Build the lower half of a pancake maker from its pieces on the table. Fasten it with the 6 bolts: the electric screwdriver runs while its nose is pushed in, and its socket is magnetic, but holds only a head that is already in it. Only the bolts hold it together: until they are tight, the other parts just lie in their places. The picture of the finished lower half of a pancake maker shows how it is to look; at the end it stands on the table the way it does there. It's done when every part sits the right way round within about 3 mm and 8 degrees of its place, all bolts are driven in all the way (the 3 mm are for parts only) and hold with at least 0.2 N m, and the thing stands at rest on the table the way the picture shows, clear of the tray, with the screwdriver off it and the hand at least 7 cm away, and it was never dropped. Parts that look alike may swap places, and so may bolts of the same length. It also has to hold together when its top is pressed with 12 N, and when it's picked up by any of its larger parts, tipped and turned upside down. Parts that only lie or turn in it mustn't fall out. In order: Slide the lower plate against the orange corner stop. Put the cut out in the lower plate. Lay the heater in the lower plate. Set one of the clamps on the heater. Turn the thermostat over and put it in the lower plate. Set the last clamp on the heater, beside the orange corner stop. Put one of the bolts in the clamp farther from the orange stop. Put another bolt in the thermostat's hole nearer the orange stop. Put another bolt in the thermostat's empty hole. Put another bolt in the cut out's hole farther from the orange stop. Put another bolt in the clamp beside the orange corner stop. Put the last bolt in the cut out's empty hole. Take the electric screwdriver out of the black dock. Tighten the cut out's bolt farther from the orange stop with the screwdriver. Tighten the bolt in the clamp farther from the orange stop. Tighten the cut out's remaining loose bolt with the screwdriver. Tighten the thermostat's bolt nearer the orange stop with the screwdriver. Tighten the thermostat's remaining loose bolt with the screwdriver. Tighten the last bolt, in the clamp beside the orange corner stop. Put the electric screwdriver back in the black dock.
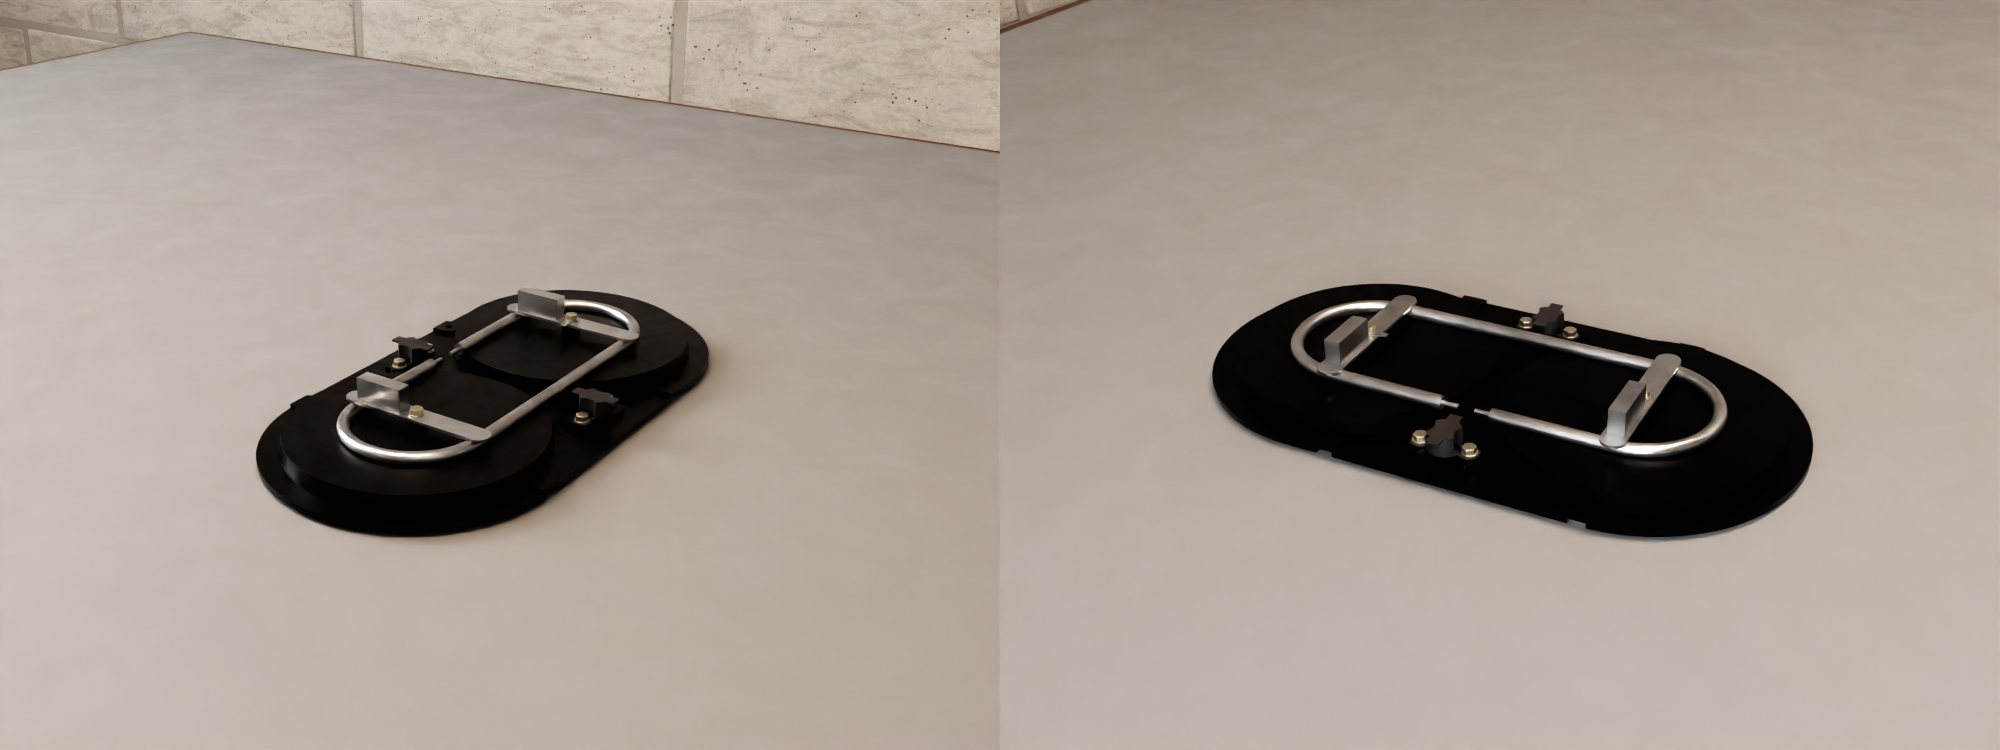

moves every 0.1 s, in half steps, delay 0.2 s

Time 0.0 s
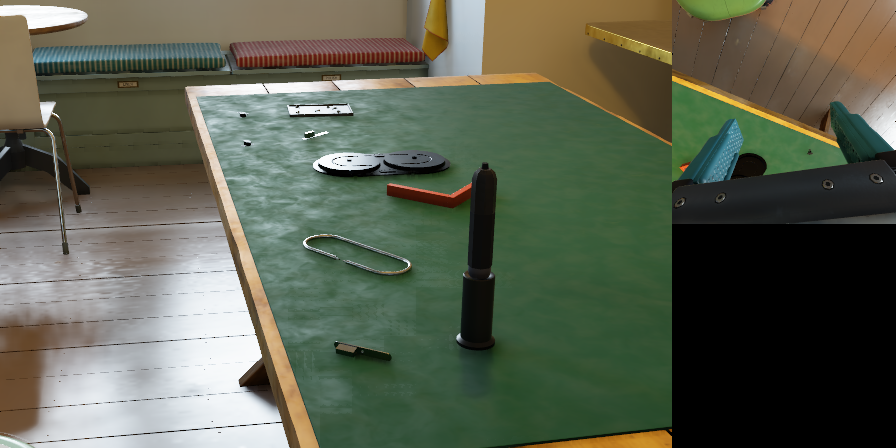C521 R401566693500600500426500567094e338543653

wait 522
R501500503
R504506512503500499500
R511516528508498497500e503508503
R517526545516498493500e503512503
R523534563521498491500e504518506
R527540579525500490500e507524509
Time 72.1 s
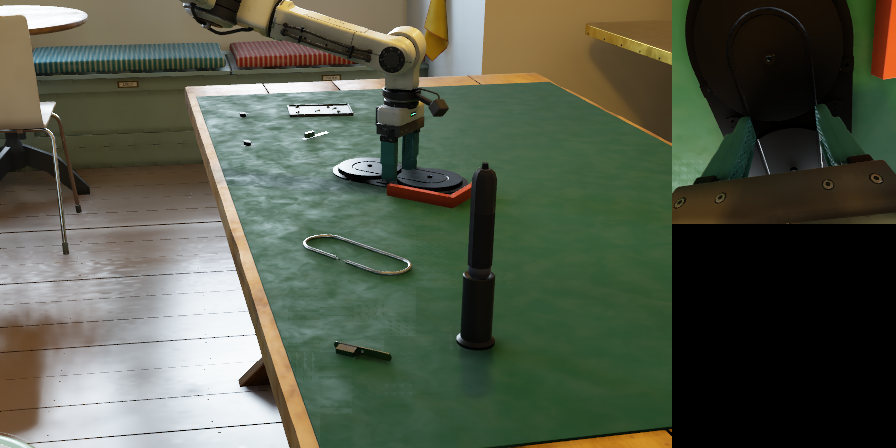C521 R529650710499600500446500416065e447567705

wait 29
R499500497
R501500492
R501500486
R503500482
R503500482
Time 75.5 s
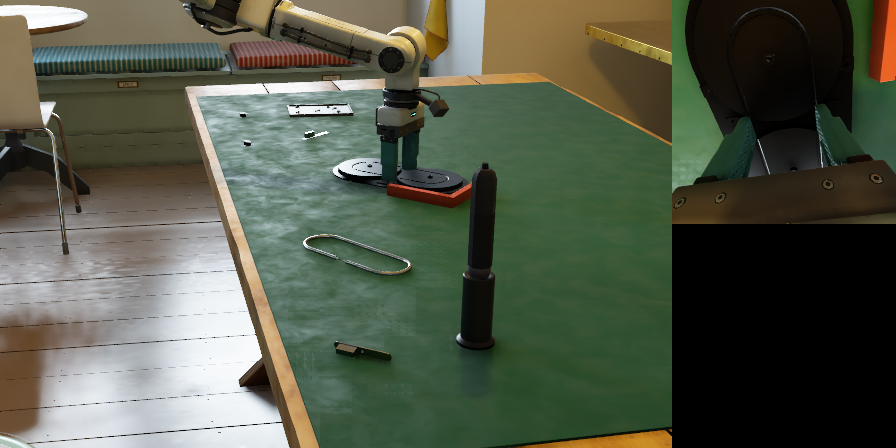C521 R529650708500600501447500415065e447567705

R503500482
R504500484
R502500490
R503500493
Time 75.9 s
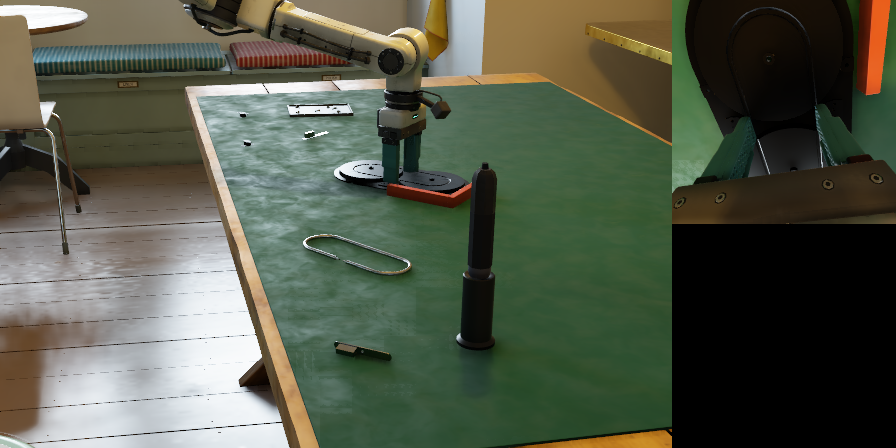C521 R530650705500600501447500415065e447567704

hold
R502500494
hold
hold
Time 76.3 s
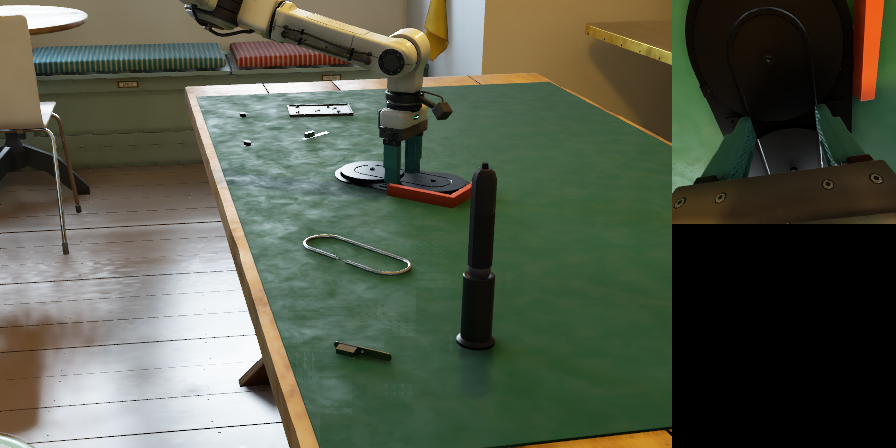C521 R530650704499600501447500415065e448568704

hold
hold
R501500498500500500505
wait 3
R500500500500500500497
hold
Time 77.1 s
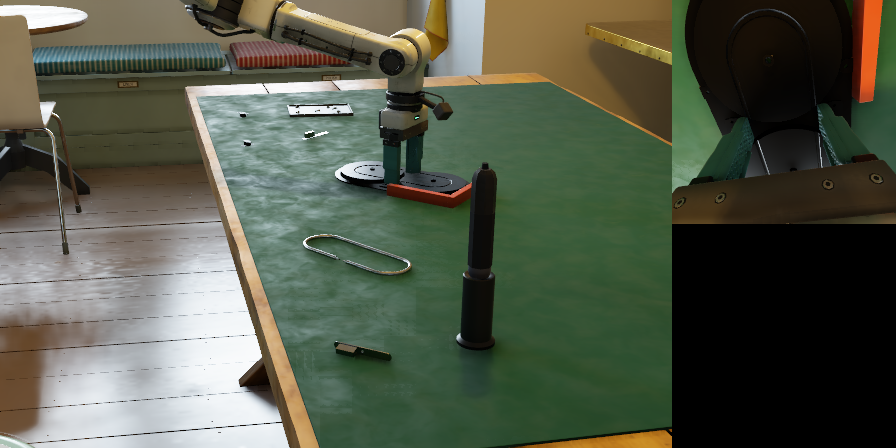C521 R530650704499600501447500415070e448568704

hold
R500500500500500500507
hold
hold
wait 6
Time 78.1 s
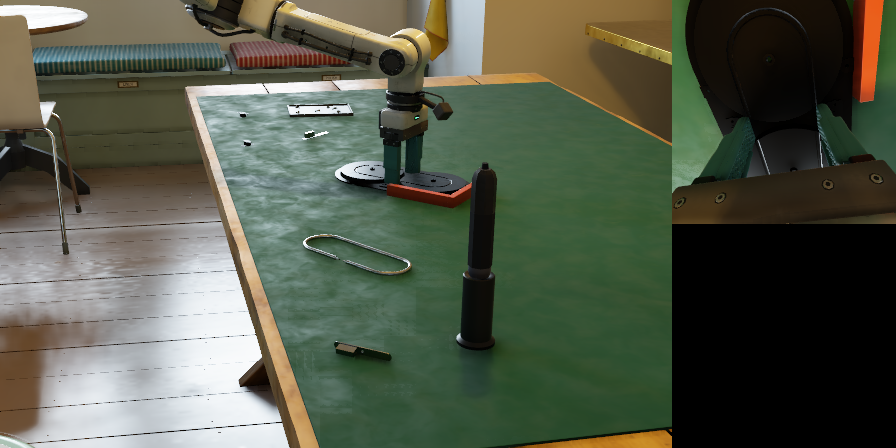C521 R530650704499600501447500415067e448568704

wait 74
R500496500
R498488499
R497476503500502500500
R491468507500502500463
R478460517500502500500
R464454531500504500500
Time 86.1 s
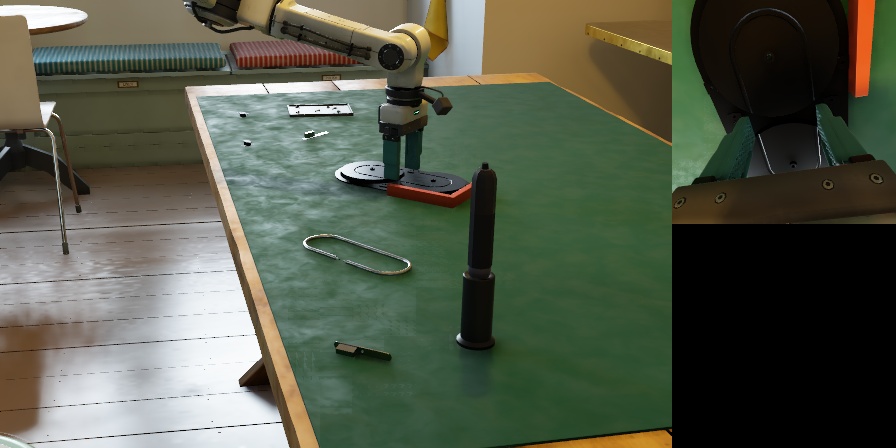C521 R530646704499600501446500416067e447566705

R446454545500506500500
R430458554500506500500e426476519
R420462561500506500500
R419470565500508500500
